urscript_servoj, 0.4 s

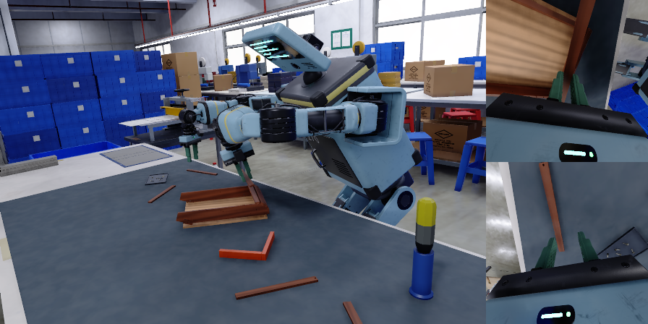R joints 113 69 -86 80 -92 86 -120, 527 -519 80, -1 0 -100, 75 67 0, 41. L joints 125 15 -97 97 109 -88 -15, 416 16 116, -28 3 -96, -96 9 28, 15. Torso joints 354. Base. Camera 764 1199 513, -27 -93 -27, -95 30 -8
servoj([1.9758, 1.1975, -1.5009, 1.3939, -1.6050, 1.5096, -2.1019]) # right
rq_move(159) # right
servoj([2.1827, 0.2561, -1.6879, 1.6944, 1.9074, -1.5383, -0.2540]) # left
rq_move(219) # left
set_torso([0.354])
set_base([0.000, 0.000, 0.0000])

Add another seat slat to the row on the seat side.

servoj([1.9752, 1.1958, -1.5013, 1.3897, -1.6047, 1.5094, -2.1044]) # right
servoj([2.1824, 0.2540, -1.6880, 1.6915, 1.9076, -1.5388, -0.2549]) # left
rq_move(236) # left
set_base([0.005, 0.044, -0.0542])
